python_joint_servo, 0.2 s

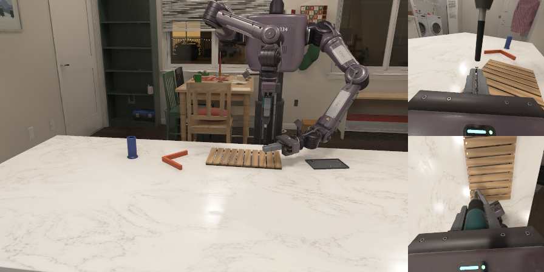R joints 106 11 -116 81 -70 19 70, 527 -36 990, 0 0 -100, -100 0 0, 33. L joints 50 28 -114 67 39 23 -112, 522 -29 836, 42 -90 -10, -91 -42 0, 2. Torso joints 784. Base. Camera 1772 -85 1273, -94 -15 -30, -16 99 0
right.servo_j([1.849, 0.186, -2.020, 1.409, -1.220, 0.331, 1.220])
right.gripper.move(0.033)
left.servo_j([0.866, 0.495, -1.985, 1.172, 0.673, 0.408, -1.950])
left.gripper.move(0.002)
torso.move(0.784)
base.move(0.000, 0.000, 0.000)

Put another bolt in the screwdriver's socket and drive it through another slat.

right.servo_j([1.839, 0.188, -2.023, 1.411, -1.213, 0.320, 1.222])
right.gripper.move(0.000)
left.gripper.move(0.005)
